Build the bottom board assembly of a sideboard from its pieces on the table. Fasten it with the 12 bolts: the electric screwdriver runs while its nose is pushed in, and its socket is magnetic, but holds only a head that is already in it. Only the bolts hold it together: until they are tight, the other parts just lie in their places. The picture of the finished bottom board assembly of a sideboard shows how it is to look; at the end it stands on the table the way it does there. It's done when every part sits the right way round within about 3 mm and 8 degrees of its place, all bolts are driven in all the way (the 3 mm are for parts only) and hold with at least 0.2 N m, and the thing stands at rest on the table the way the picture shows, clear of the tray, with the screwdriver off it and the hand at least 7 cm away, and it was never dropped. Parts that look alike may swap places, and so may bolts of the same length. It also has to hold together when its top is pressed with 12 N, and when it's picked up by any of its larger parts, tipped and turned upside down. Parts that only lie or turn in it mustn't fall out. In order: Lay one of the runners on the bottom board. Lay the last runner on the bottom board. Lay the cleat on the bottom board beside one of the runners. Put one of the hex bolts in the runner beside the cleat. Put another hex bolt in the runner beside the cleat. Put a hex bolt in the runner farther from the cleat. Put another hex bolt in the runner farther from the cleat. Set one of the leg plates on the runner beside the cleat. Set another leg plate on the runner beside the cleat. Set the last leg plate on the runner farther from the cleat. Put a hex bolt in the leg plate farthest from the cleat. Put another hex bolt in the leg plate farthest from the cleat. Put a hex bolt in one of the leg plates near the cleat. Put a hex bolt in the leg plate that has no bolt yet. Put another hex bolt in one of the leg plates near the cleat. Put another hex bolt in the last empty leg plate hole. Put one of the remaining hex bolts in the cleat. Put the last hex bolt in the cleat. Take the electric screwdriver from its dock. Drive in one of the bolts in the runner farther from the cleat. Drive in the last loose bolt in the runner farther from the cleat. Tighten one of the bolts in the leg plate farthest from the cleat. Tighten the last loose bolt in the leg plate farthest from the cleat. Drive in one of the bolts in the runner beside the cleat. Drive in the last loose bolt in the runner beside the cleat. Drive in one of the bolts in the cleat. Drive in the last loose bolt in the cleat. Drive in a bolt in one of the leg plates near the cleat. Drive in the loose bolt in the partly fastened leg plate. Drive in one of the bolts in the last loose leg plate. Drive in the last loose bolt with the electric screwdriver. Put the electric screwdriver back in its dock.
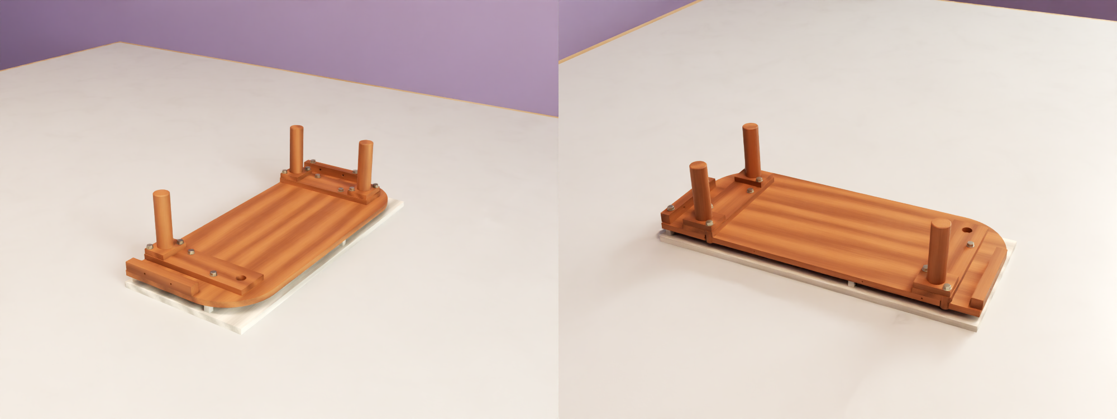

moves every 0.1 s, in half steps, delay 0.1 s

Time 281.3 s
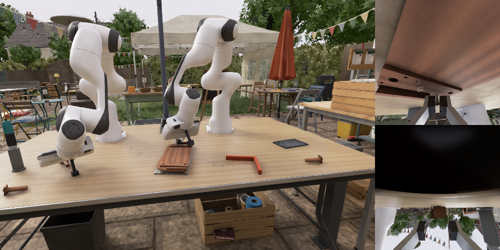C515 R365586453448564556427500432032e401453491 L488583492472591532415493447006e544441524

R500514500
R497508499
hold
hold
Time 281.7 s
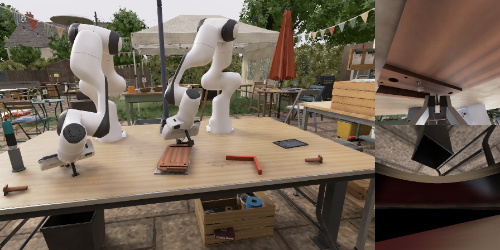C515 R365589453448564556427500432032e401455489 L488583492472591532415493447006e544441524

R500500500500500500468
hold
hold
hold
hold
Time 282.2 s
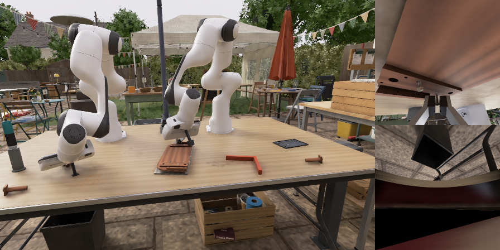C515 R365589453448564556427500432015e401455488 L488583492472591532415493447006e544441524

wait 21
L500502500
hold
L500504500
hold
